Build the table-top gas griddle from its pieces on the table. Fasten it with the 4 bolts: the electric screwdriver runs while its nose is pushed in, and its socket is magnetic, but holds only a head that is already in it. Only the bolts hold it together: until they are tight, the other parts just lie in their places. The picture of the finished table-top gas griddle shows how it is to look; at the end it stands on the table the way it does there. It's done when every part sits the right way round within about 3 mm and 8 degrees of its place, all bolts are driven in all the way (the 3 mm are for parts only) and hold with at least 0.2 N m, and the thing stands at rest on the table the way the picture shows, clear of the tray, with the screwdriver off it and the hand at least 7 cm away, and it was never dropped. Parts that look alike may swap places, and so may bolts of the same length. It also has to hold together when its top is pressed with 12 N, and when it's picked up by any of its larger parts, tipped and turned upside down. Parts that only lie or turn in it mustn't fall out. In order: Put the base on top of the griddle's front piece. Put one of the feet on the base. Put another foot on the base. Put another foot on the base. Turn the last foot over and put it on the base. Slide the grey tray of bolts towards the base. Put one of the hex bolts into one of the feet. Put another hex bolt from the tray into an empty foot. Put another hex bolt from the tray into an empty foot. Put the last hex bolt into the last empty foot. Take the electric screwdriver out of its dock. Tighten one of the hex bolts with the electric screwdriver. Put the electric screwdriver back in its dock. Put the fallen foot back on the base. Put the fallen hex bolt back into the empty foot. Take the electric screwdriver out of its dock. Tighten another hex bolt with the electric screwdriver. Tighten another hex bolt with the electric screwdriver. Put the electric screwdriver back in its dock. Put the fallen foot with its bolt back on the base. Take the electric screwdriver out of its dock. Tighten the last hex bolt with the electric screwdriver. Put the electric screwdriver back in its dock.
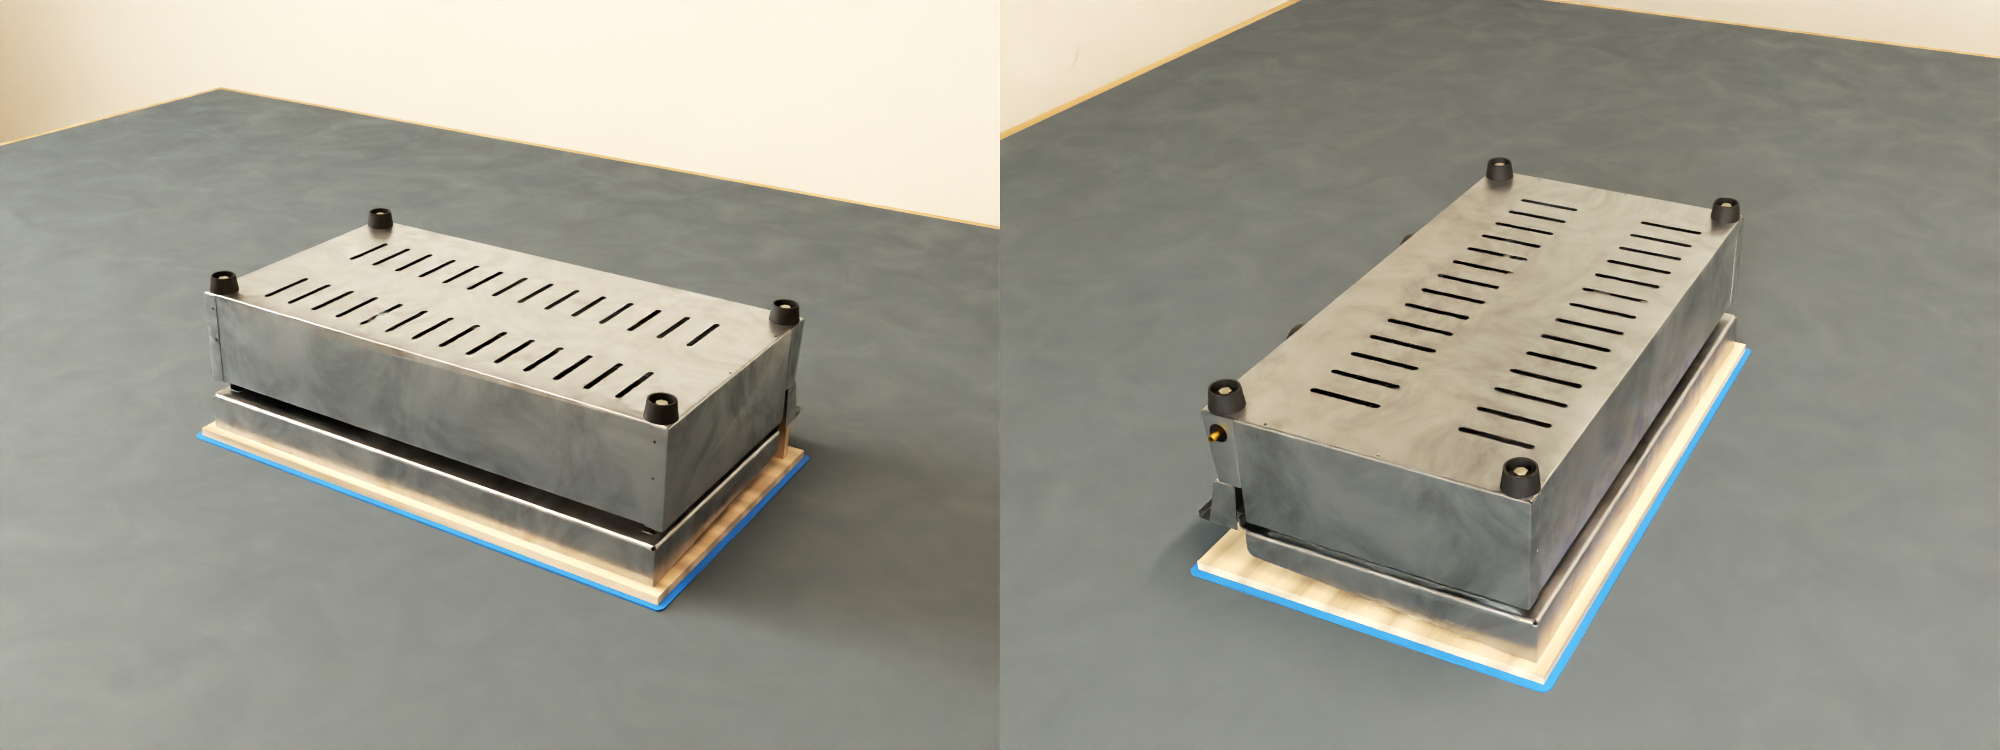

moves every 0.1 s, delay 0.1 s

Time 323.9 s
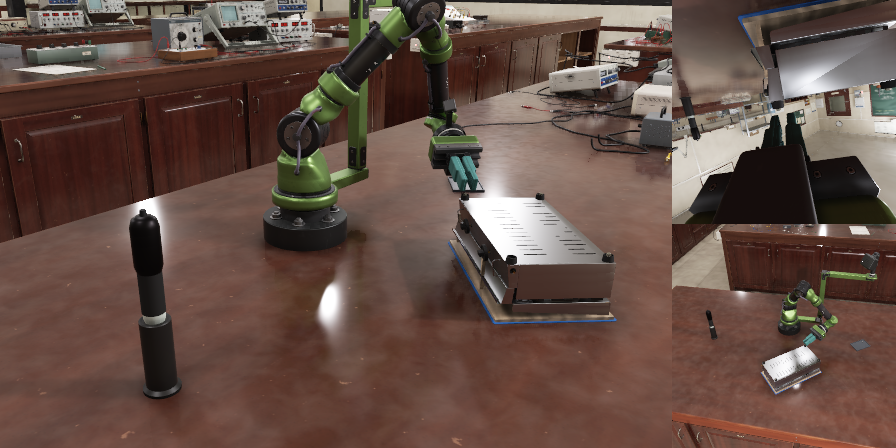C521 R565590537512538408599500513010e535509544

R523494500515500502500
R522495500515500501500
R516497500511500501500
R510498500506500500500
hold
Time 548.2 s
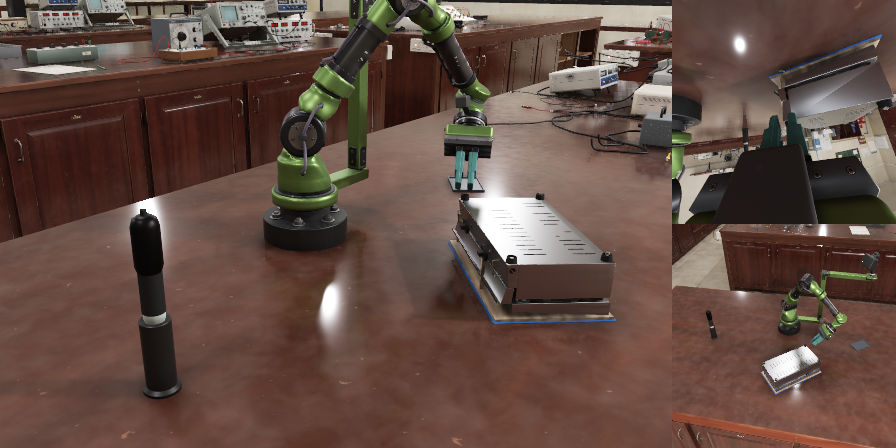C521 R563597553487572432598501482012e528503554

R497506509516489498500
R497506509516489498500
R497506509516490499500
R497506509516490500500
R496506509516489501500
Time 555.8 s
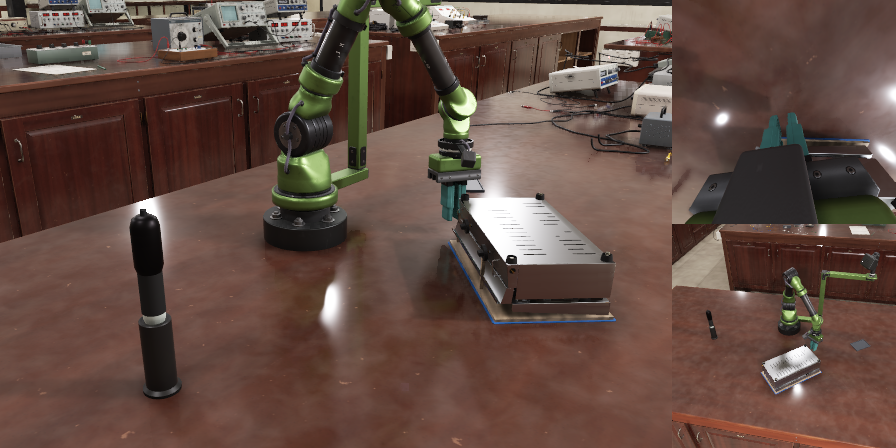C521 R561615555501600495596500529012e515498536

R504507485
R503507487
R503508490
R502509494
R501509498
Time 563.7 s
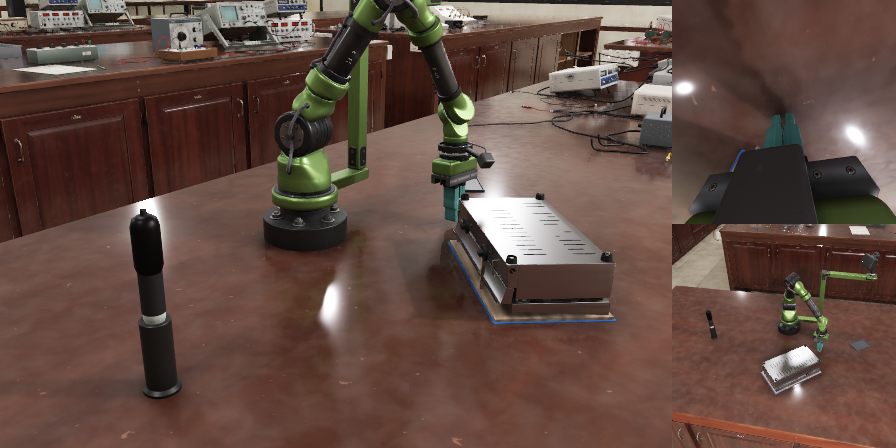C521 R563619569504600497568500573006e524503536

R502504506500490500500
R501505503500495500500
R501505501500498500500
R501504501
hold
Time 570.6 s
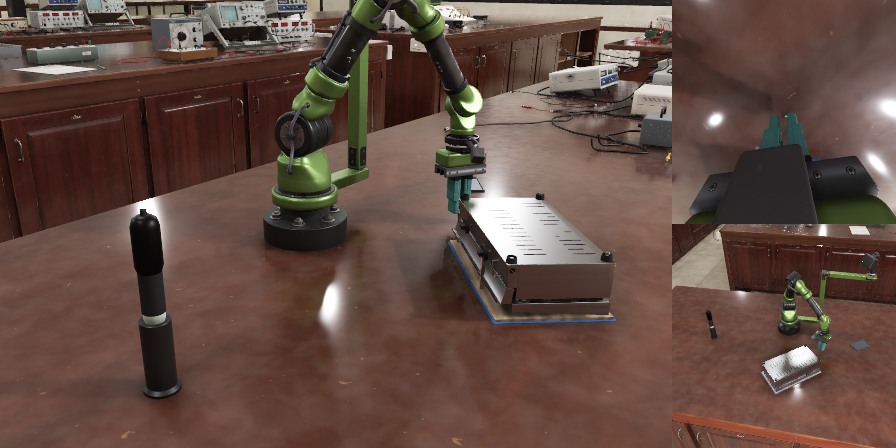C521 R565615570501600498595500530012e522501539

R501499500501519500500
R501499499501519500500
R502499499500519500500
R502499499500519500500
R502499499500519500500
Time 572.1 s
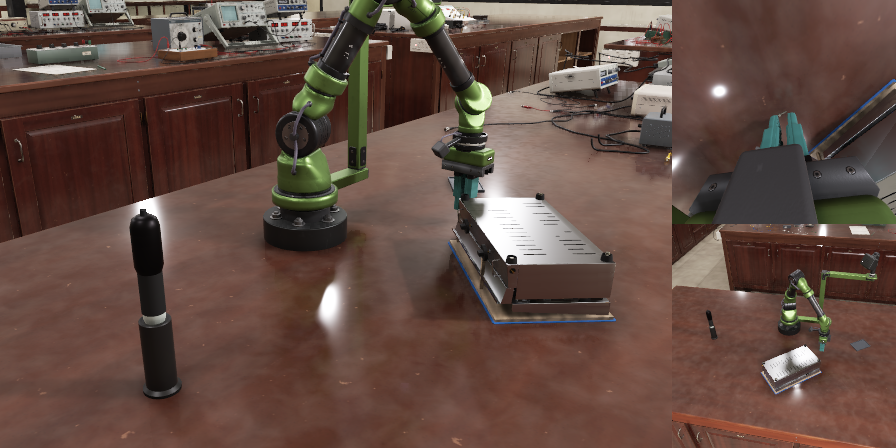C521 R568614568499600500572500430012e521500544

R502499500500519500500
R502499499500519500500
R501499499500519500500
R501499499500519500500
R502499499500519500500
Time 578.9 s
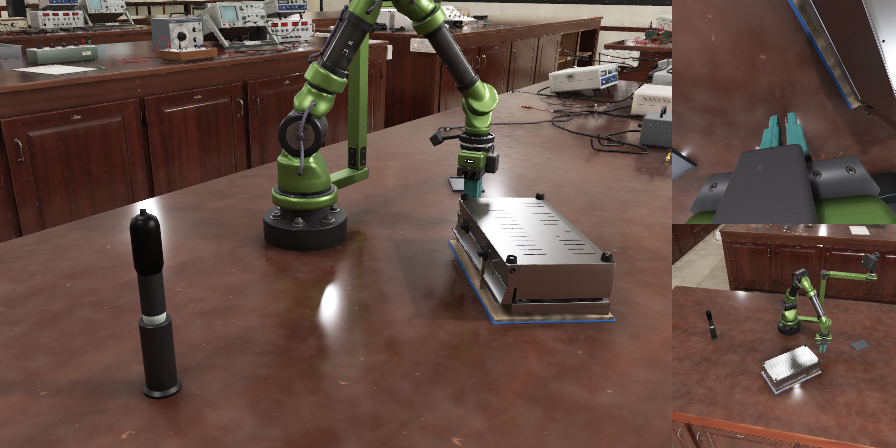C521 R570614567500600500458500409012e521499550

R484512508
R483514508
R487513506
R493511503
R498508502
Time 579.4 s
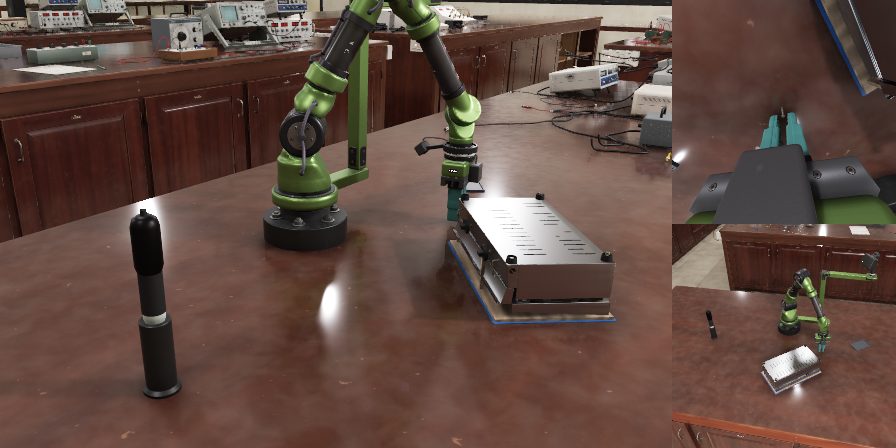C521 R563621570500600500458500409012e522500553

R500505501
R500502500
hold
R500500500500501500500
hold
hold
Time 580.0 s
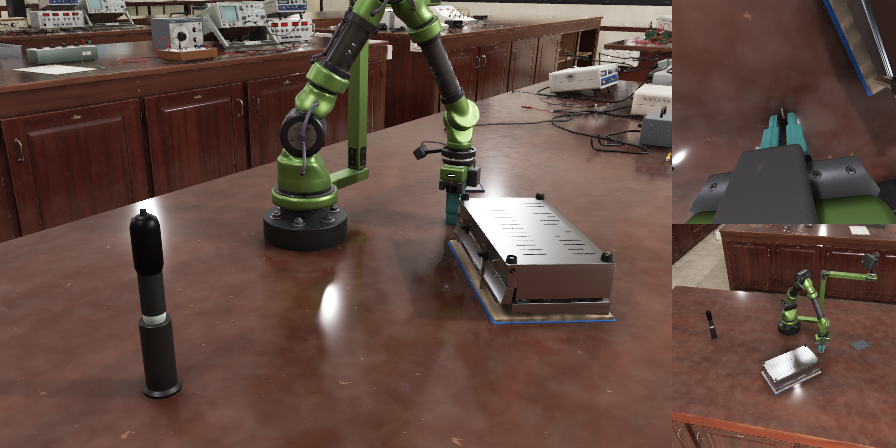C521 R563622570500600500458500409012e523500553

hold
hold
hold
hold
R500500500500500500488
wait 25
R499498500
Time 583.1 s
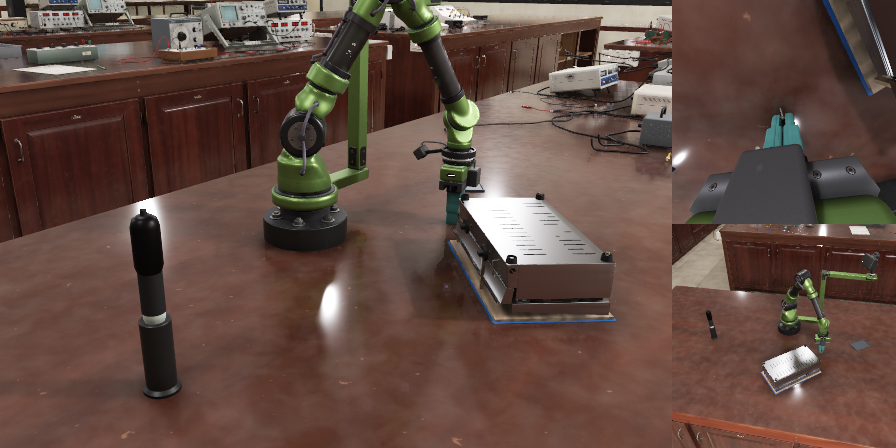C521 R563622570500600500458500409006e523500553

R499491498501500501500
R498482496501501502500
R497472492503503506500
R495465486505506510500
R493463482507507513500
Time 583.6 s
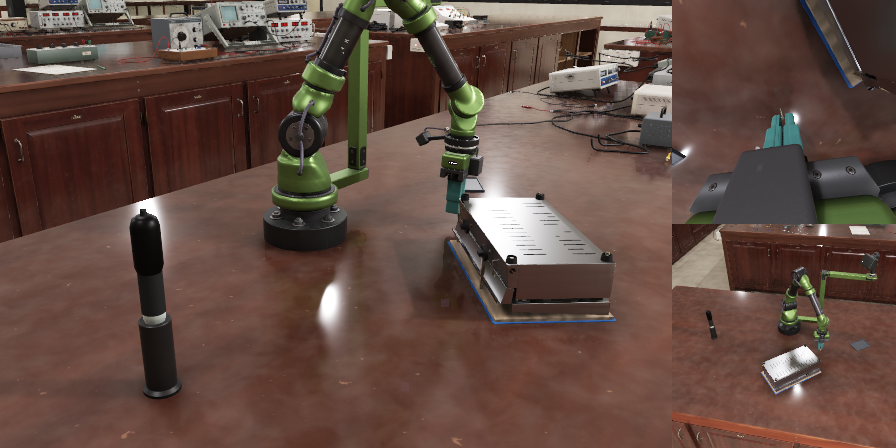C521 R562611567492600505453500412006e515497549

R491464480508508515500
R491467480510509515500
R492469480510509515500
R493473479510508515500
R493476478510508515500
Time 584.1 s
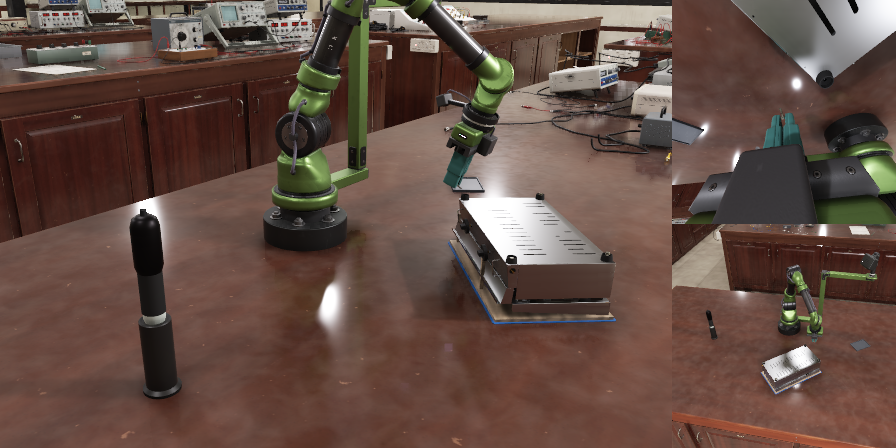C521 R558594556469592524440501420006e512496543

R492480478511509514500
R492484478512509514500
R493488479512509513500
R494492479512509513500
R494495479512508512500
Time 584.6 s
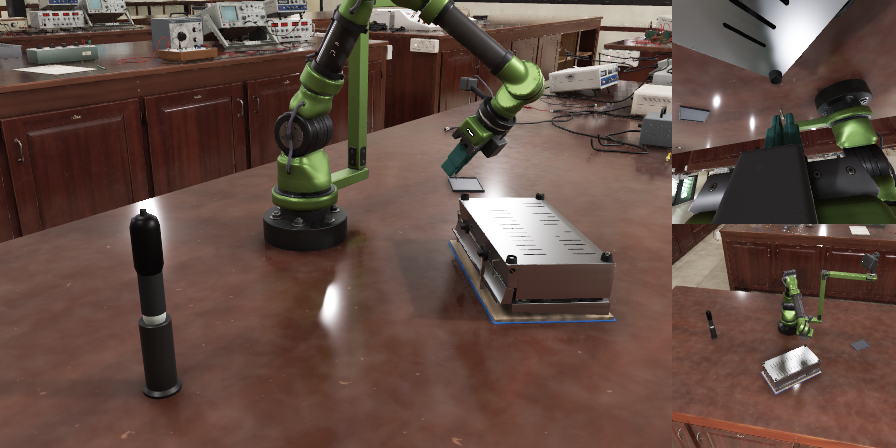C521 R554585545454575548428501431006e517500533

R494499480512508511500e512515472
R495504483511507509500
R496509487509505507500
R498509493505503504500
R499507498
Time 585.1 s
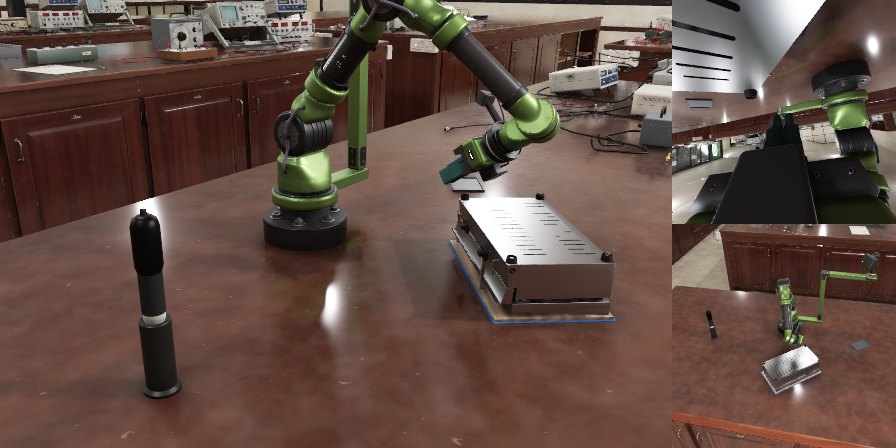C521 R552588537451558565421501439006e523507522

R500504499
R500502500
hold
hold
R500500500
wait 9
R501500501
R505500503500500501500
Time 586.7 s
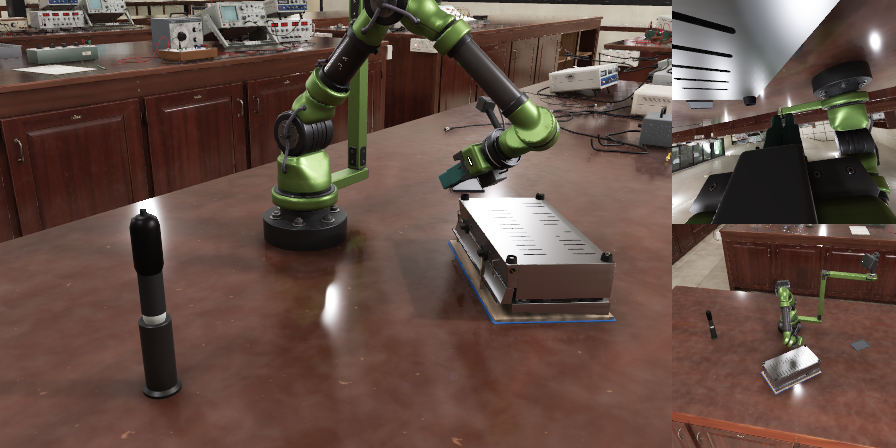C521 R552589537451558565420501439006e523508522

R511500507
R515501511
R516503512
R514505510
R509506506
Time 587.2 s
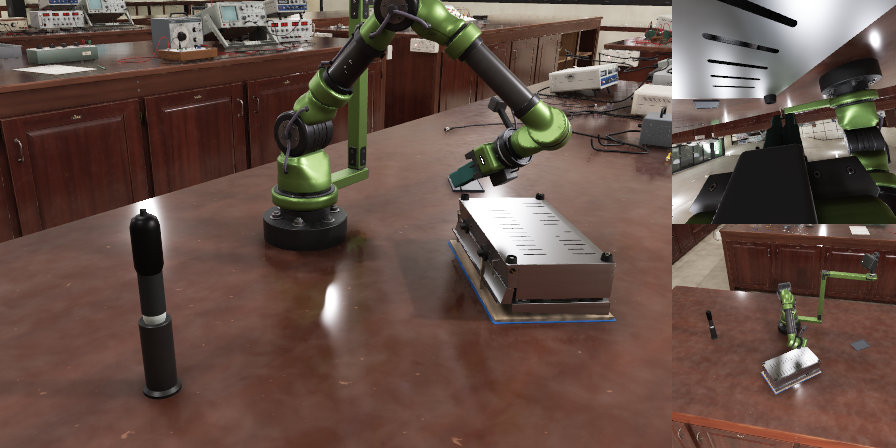C521 R559590542450557565421500439006e528510522

R504506503
R501505501
R500503500
R500502500
R500502500
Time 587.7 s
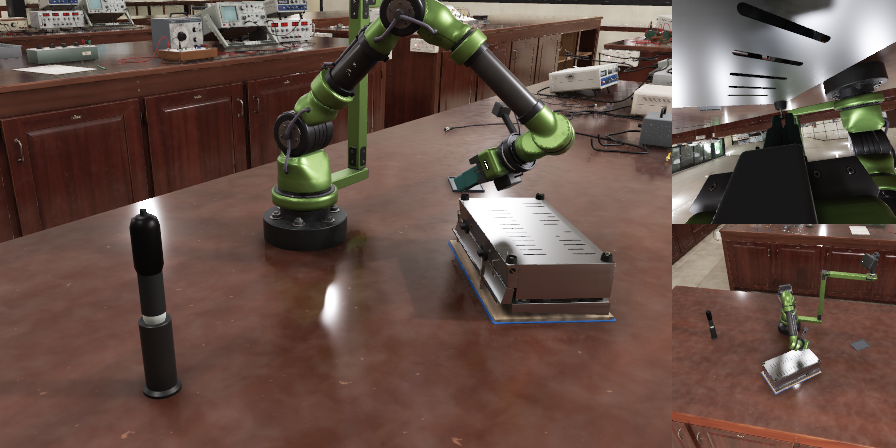C521 R560592542450557565420500439006e529512522

R501502501
hold
R500501501
R498501500
hold
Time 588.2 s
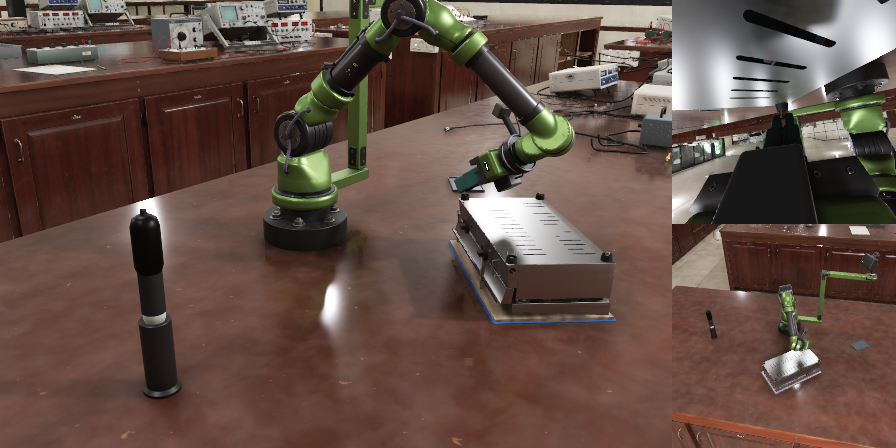C521 R560593543450557565420500439006e529512522

R498501499
R499501498
R500501498501500501500
R501501498
R501501499501500501500
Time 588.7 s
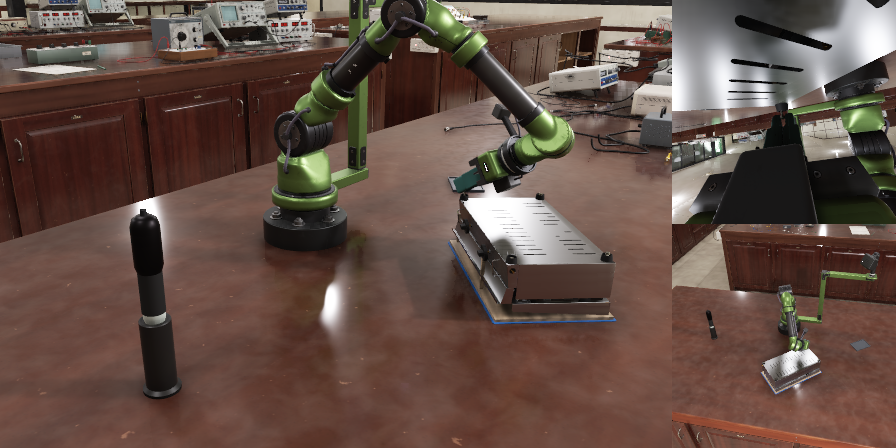C521 R560593542450556566420500440006e530513521

R501501500
R501501500502500501500
R501501501503500502500
R500501500504500503500
R500501500505500503500
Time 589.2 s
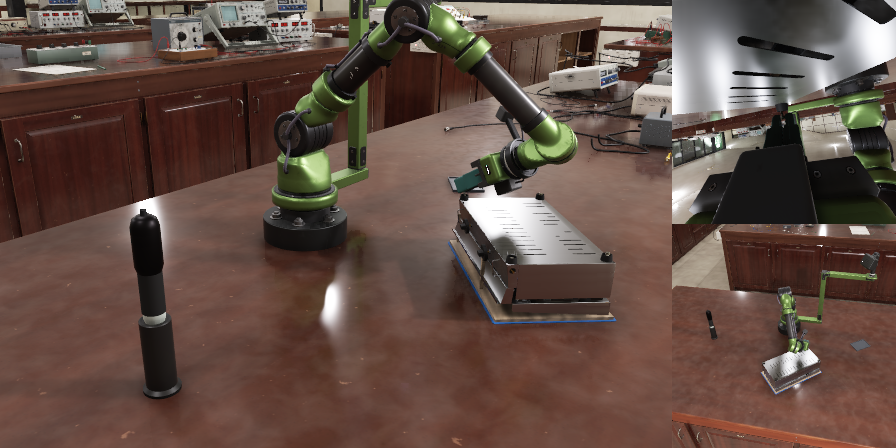C521 R560592542448551568420500440006e531515520

R500501499505500503500
R500501499505500503500
R500501499505500503500
R501501499504500503500
R501501499505500504500
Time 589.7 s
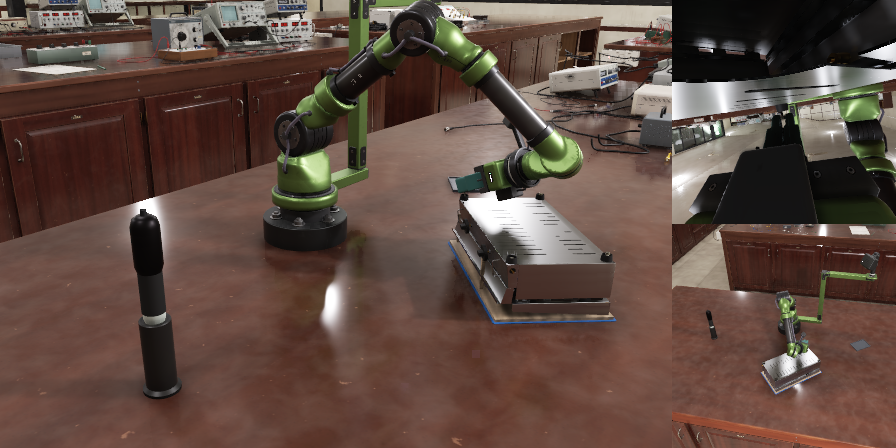C521 R560592542445541573420500440006e534519516

R502501499506500505500
R501502500505500504500
hold
hold
hold
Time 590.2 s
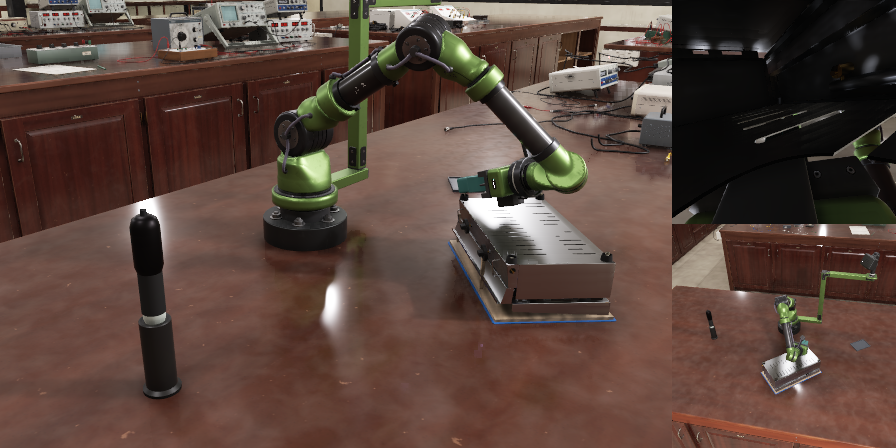C521 R561592541443533575420499440006e535524513

hold
hold
hold
hold
hold
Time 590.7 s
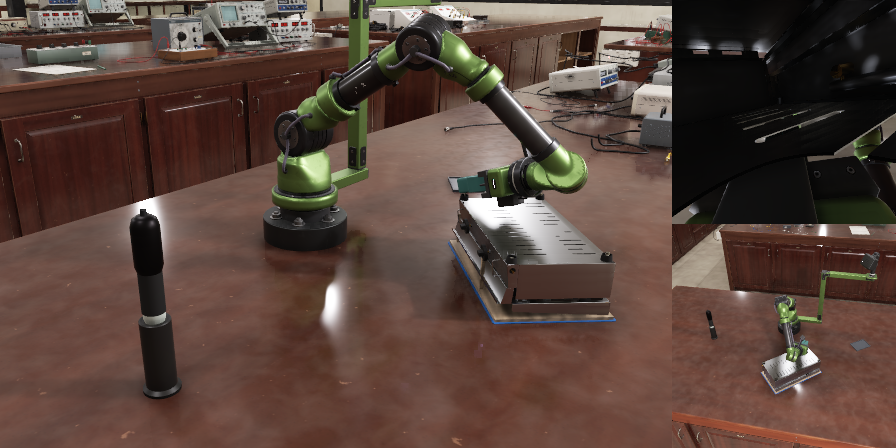C521 R561592541443533575420500440006e535524513

R500502500
R500500500
R499496500
R496492498498500498500
R491492495494500495500
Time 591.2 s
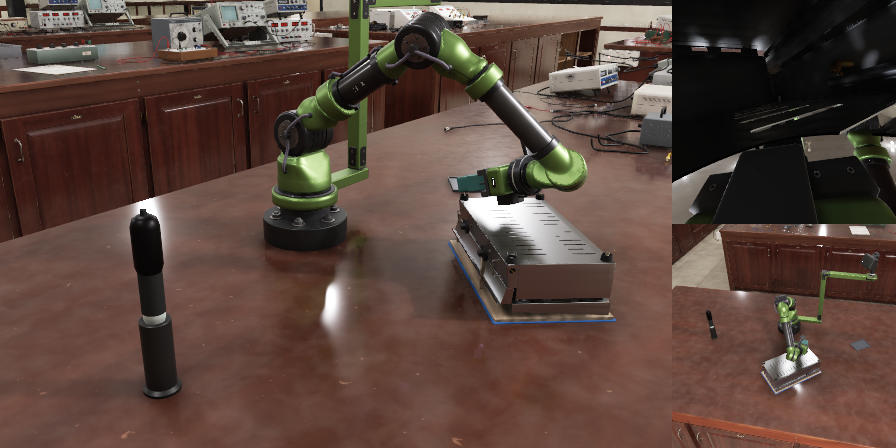C521 R560590541443534575420500440006e534522513

R486494492490500493500
R483497491488500491500
R483499490488500491500
R487500492491499493500
R493500495495499496500
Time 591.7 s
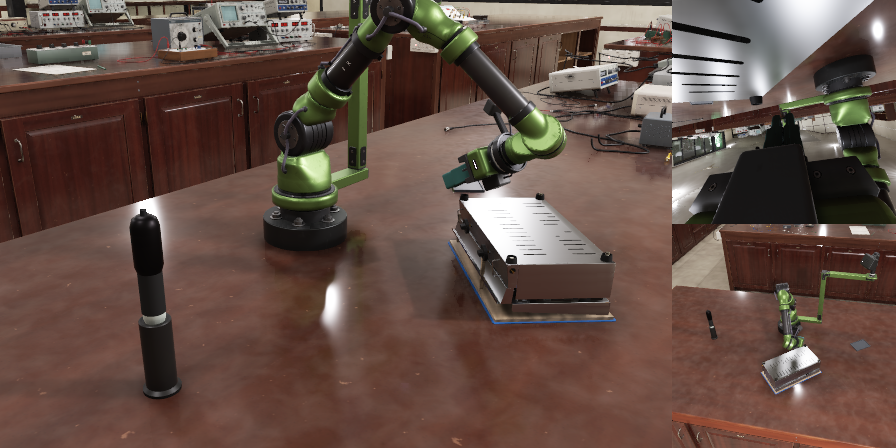C521 R552589537450556566420500439006e524509520

R497500498
R499500499499500500500
hold
hold
hold
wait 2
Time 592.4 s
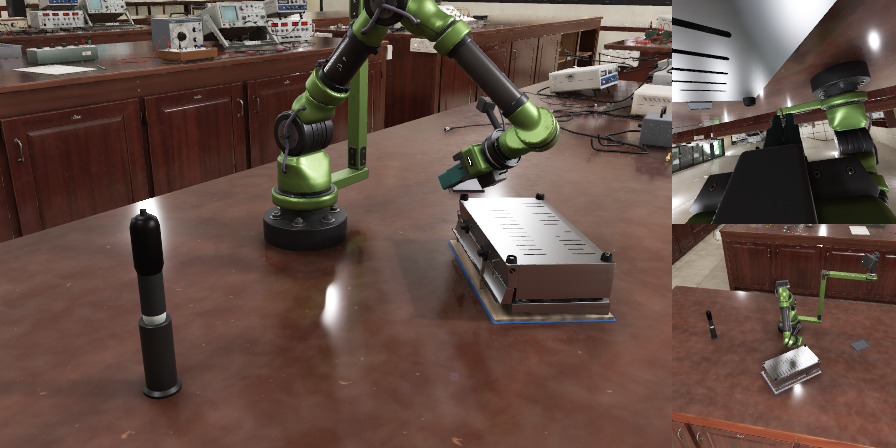C521 R551589536450557565421500439006e523508521

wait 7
R501500501
R503500502
R508500506
R512500509
R515502512
R516504512
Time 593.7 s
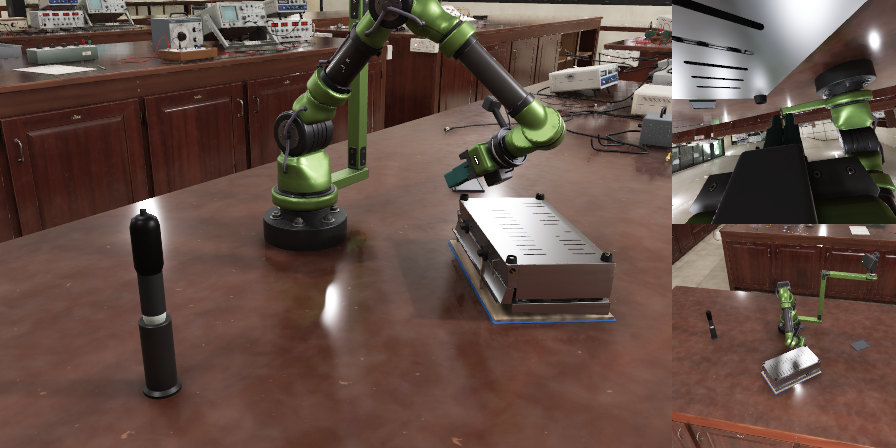C521 R556589540450557565421500439006e526509522

R512505509
R506506505
R502506501
R501504500
R500503500
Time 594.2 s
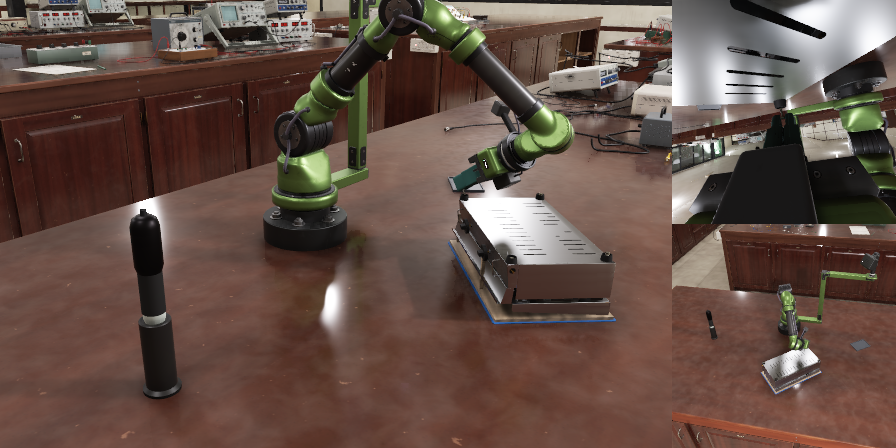C521 R560592542450557565421500439006e529511522

R500503500
hold
R501501500
R500501501
hold
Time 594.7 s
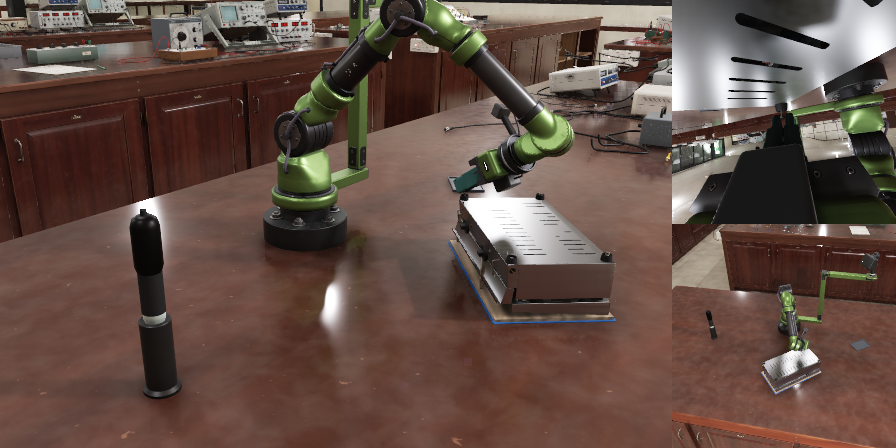C521 R560593542450557565421500439006e529512522

R498501501
R498501500
R499501499
R500501498501500501500
R501500498
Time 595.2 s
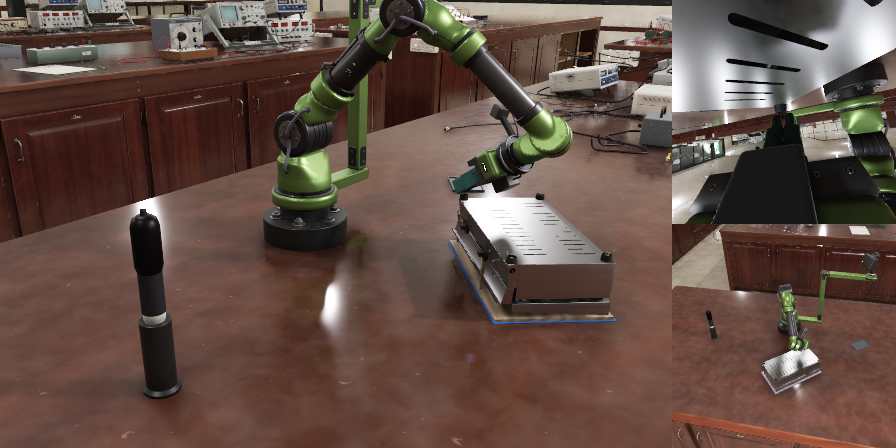C521 R559593542450557565421500439006e529512521

R502500499501500501500
R502500501502500501500
hold
R500500501503500502500
R499499500504500503500
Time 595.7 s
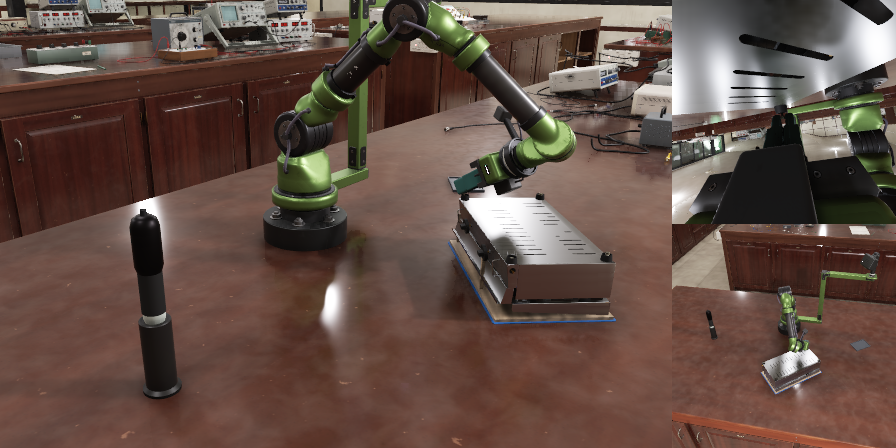C521 R560593542449553567421500439006e531514520

R499499499505500503500
R500499499505500503500
R500500499504500504500
R501500498504500504500
R502500499505500504500
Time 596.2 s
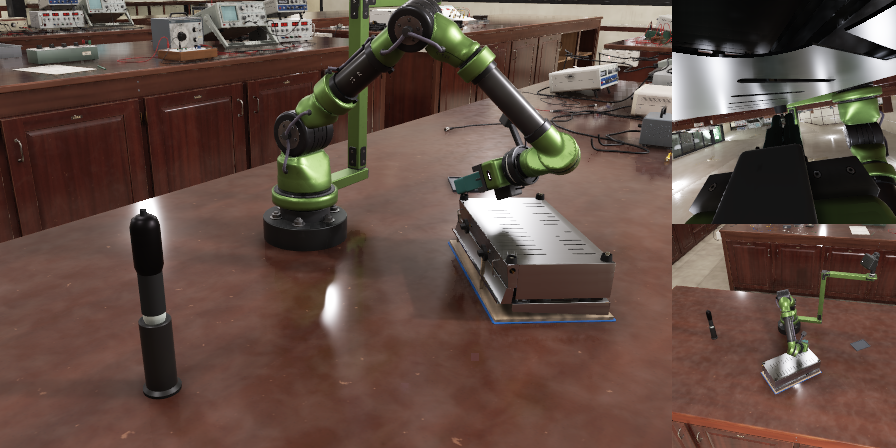C521 R560593542445544571421500439006e533518517

R502500500505500504500
R502500500506500504500
R502499500506501504500
R501500500504501503500
R500500500502500502500
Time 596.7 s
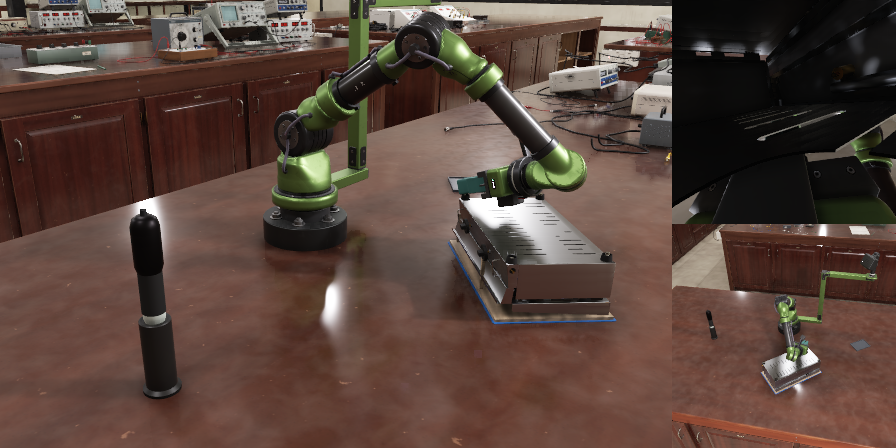C521 R561593542443533575420500440006e535524513

hold
hold
hold
hold
hold
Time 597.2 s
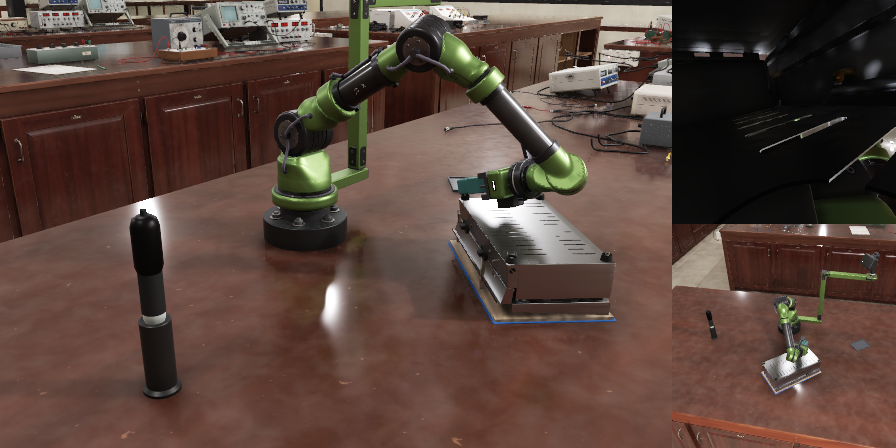C521 R561592542443532575420500440006e536524513

hold
hold
R500500500500500500514
R500500500500500500504
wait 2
R499499500
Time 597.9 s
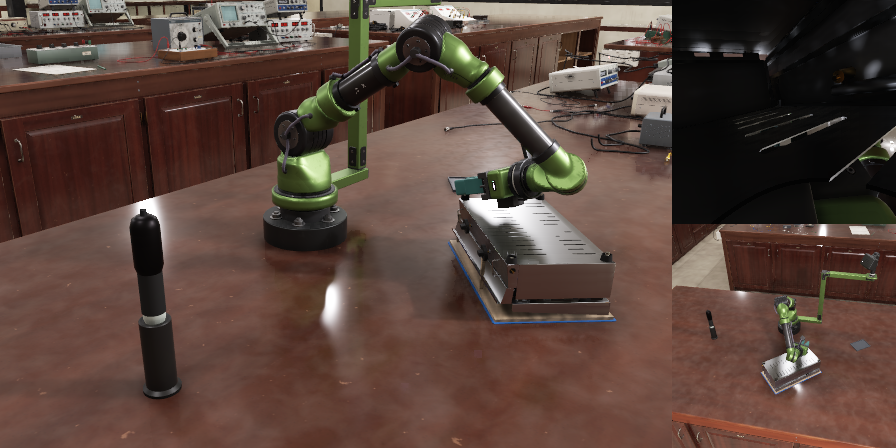C521 R561592542443532575420500440015e536524513

R498495499499500499500
R496491498497500498500
R490490494494500495500
R483492490490500492500
R480494488488500491500
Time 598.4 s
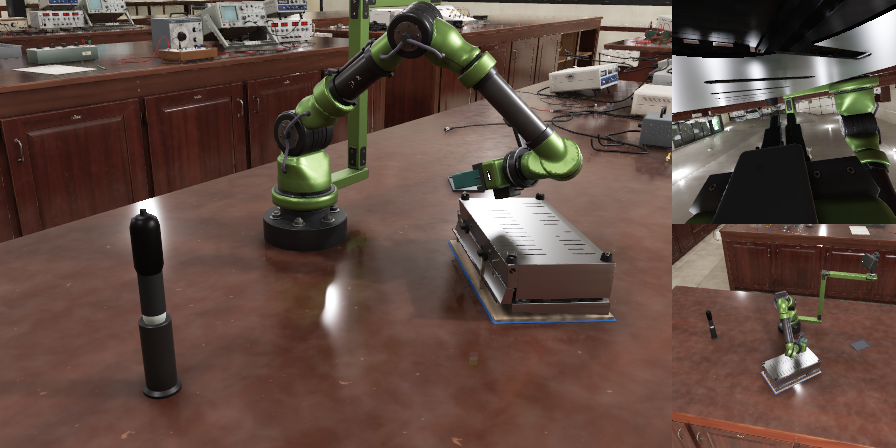C521 R556589539446543572420500440010e529516516

R480495488488500491500
R485496491491500494500
R492498495495499497500
R497500498498499499500
hold
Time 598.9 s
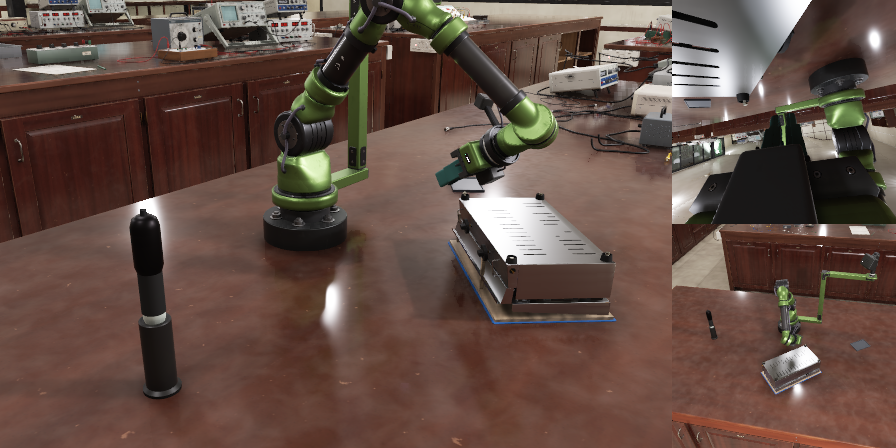C521 R550587535450558565421500439010e521507521

hold
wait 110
R500499499500500499540
R499499498499501499540
R495499495498502499540
R487497488495504497540
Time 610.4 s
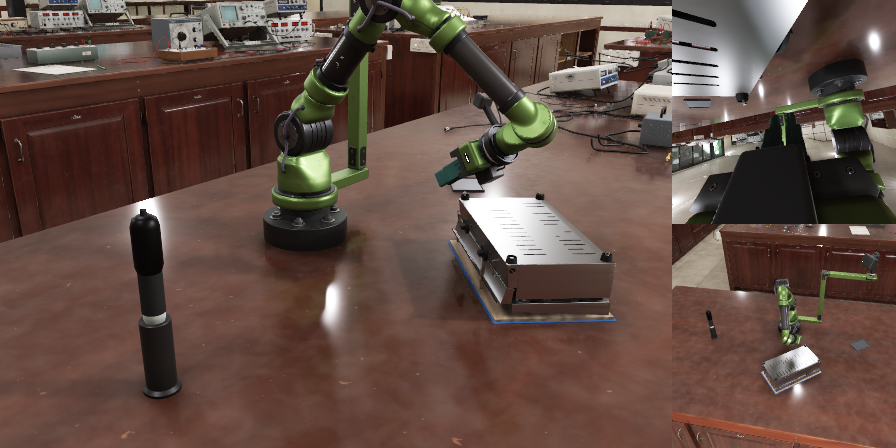C521 R550587535451558565420500440015e520506521

R480494479492507495540
R474493471489509493529
R470492466488511493500
R468491465487511493500
R467491465486511493500
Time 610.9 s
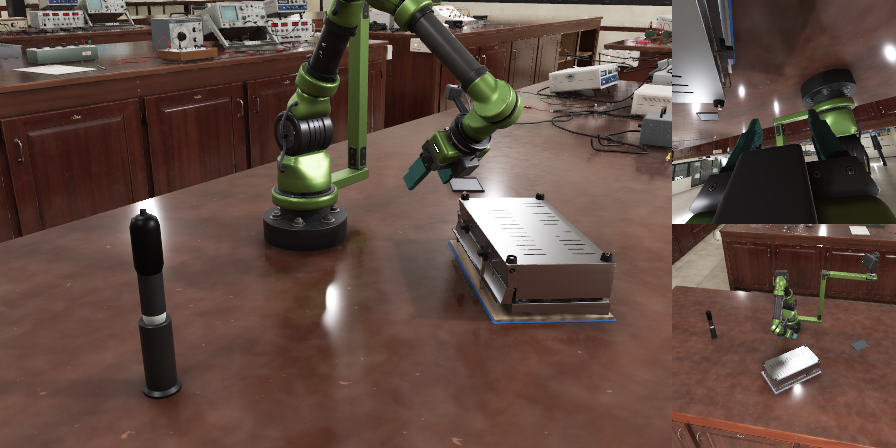C521 R537584521468574560412500453066e504496529

R467492464485511494500
R467491464485511495500
R467491464486511496500
R467491463486511496500
R466490463485511497500
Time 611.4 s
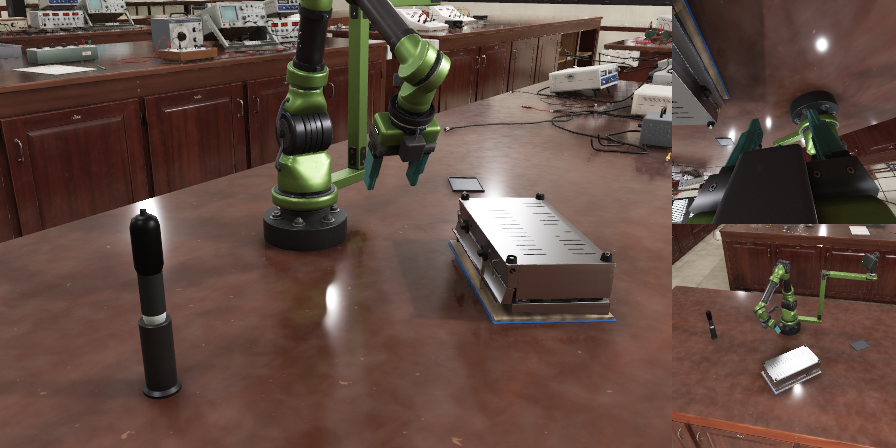C521 R519579502488590543404500473066e492492539

R466489463484512498500
R466489462484512498500
R465489462485511498500
R465489462485511499500
R465489463484511500500
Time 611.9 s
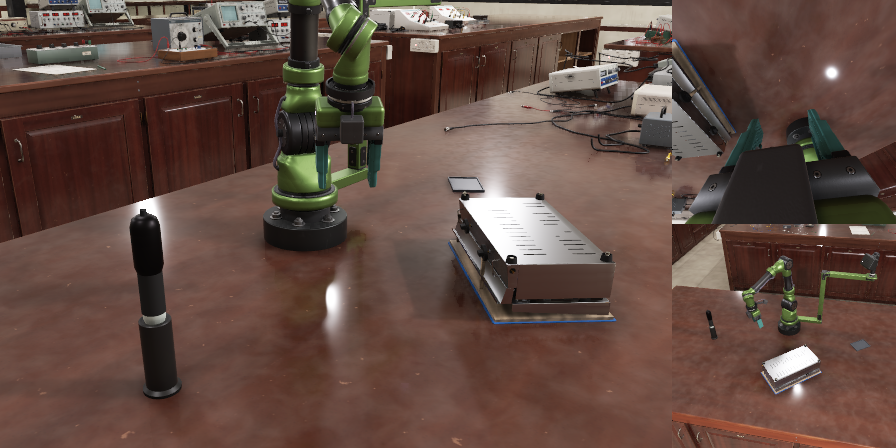C521 R501573481500599517400501494066e486491544

R464489463484511501500
R464488463484512502500
R464488462484512502500
R464488461485511502500
R463488461485511503500
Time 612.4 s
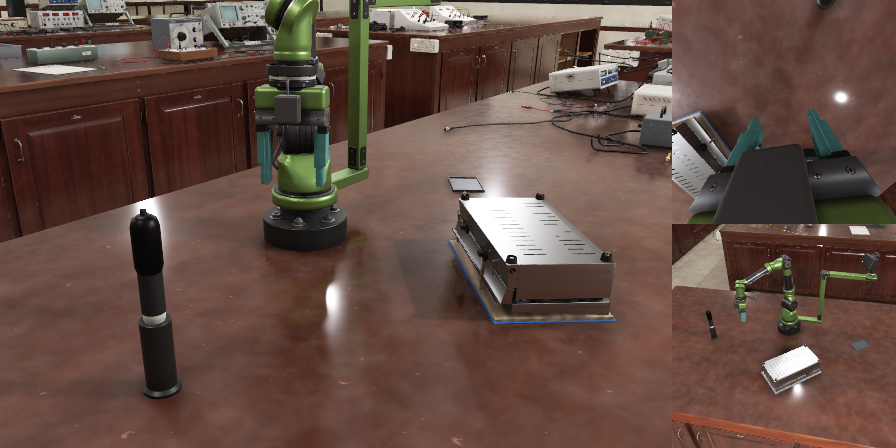C521 R482567461498599488401500515066e485491543

R464488461485512504500
R463488462484512505500
R463488462485511505500
R463488463485511506500
R464490466486510506500
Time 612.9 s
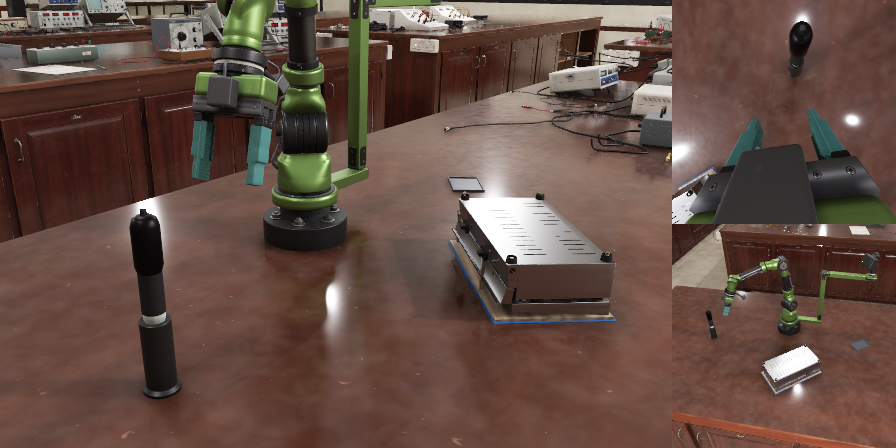C521 R462560441486592464407500536066e485492536

R471496471489508505500
R478503477493506503500
R489507485496503502500
R495506493
R499504498
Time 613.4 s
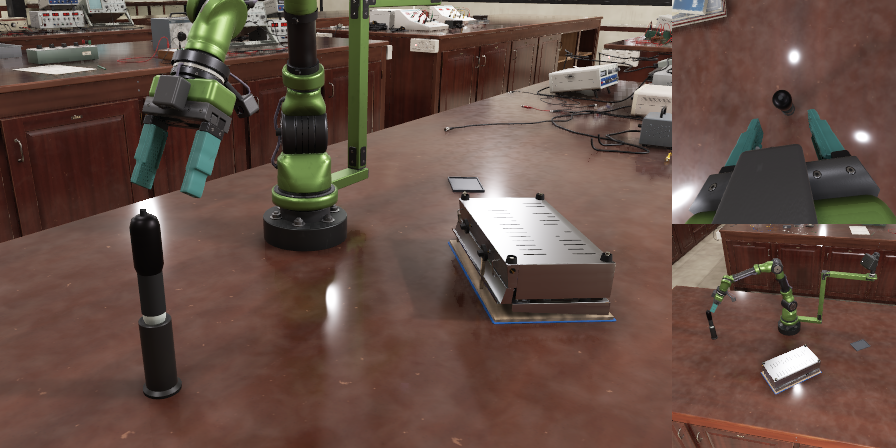C521 R450560428476585453411500546066e485494528

hold
hold
hold
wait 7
R500501499
R500502498
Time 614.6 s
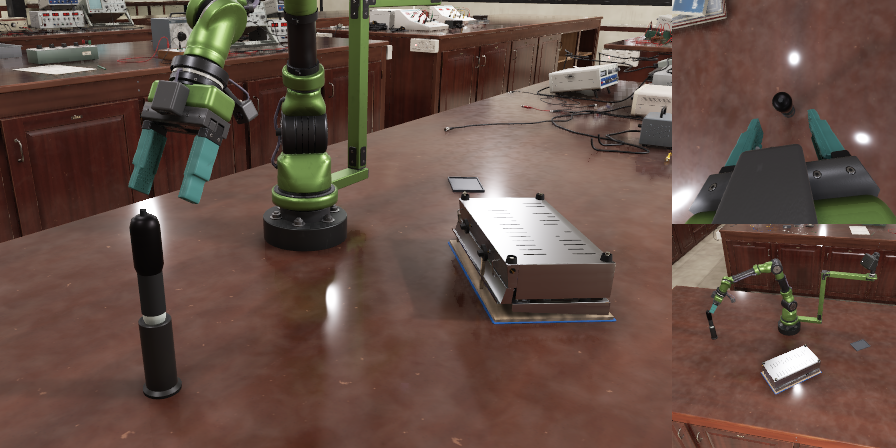C521 R450561428476585453411500546066e485494528

R498508495
R496515492
R494522489
R493525486
R493526485
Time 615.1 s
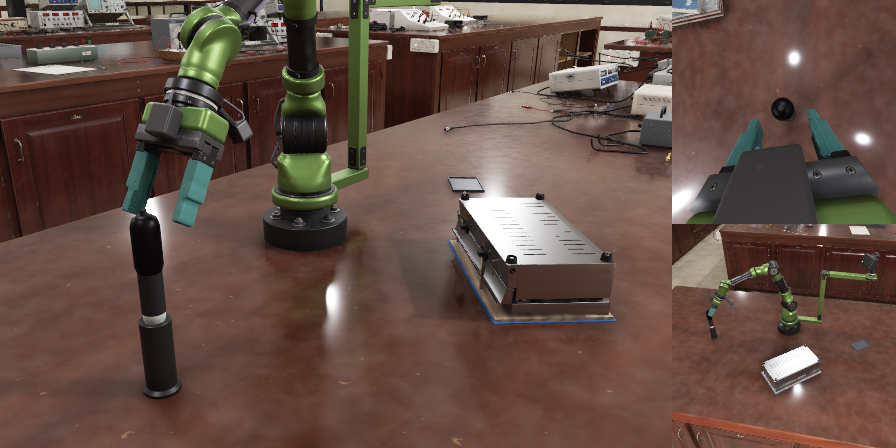C521 R448569423476585453411500546066e485497521

R493525486
R493522488
R494517491
R497511494
R498506497
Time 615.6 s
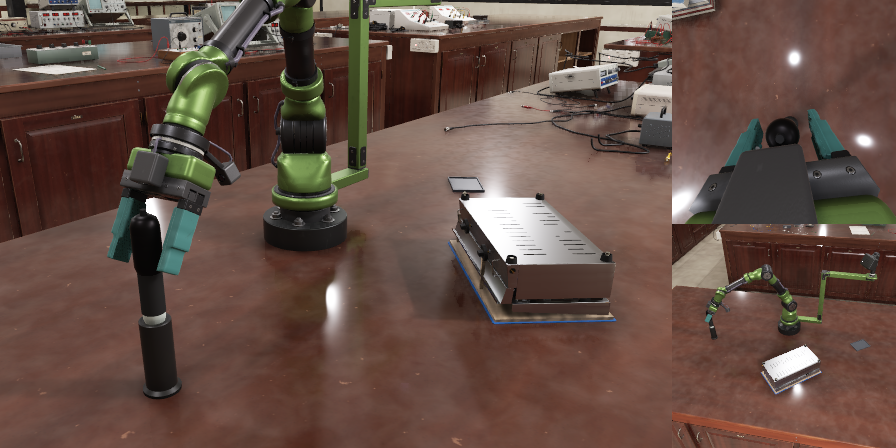C521 R445580418476585453411500546066e484501512

R499503499
R500502499
hold
hold
R500500500
hold
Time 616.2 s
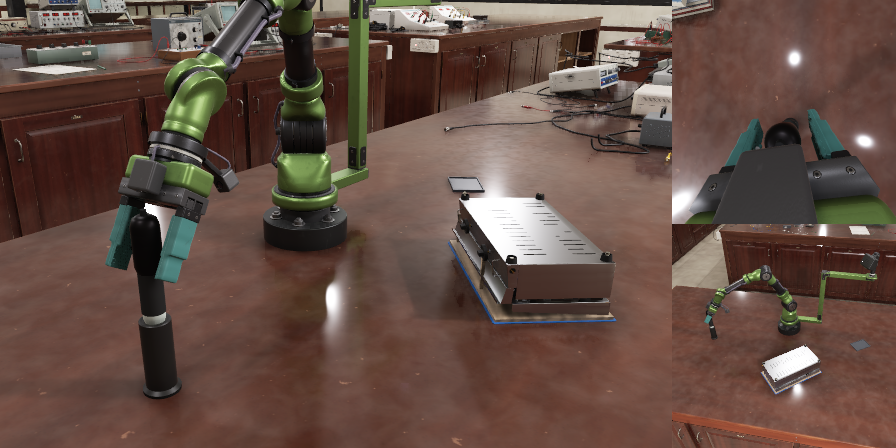C521 R445581417476585453411500546066e484502511

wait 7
R500500500500500500460
R500500500500500500460
R500500500500500500460
R500500500500500500460
R500500500500500500460
R500500500500500500490
R500500500500500500490
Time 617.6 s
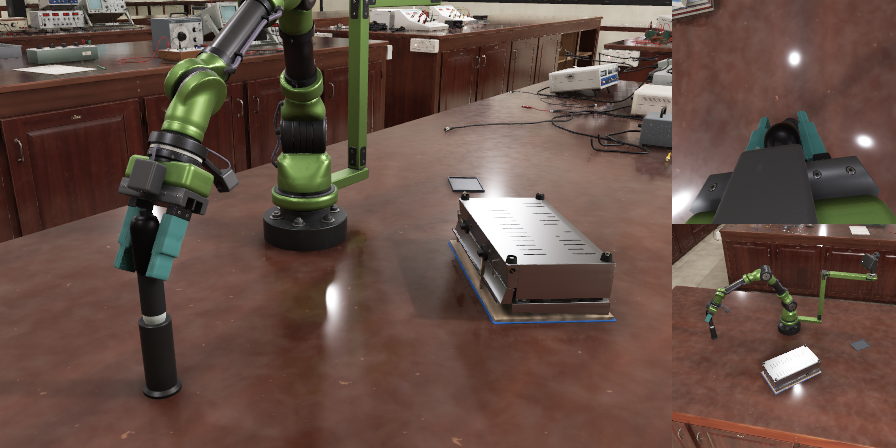C521 R445581417476585453411500546039e484502511

R500500500500500500490
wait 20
R500499500
R500497500
R500490500
R500481500
R500471500
R500464500
R501458501
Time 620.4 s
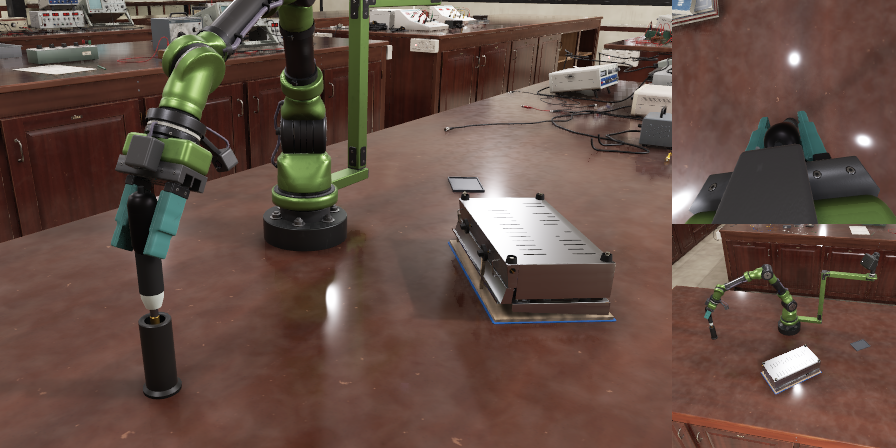C521 R445570417476585453411500546039e484500515

R503457504
R510464513502500499500
R519476522504499497500
R531489532508498495500
R537495537510497495500
